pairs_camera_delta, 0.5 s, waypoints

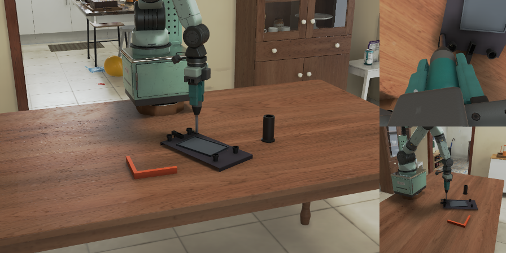R 24 -93 1804, 1 93 36, -44 33 -84, 37. Camera 685, -1 -94 -35

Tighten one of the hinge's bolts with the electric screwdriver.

position x=-1 y=+3 z=+1 rotation rx=-0.3 ry=+0.0 rz=+0.3 grip=-37
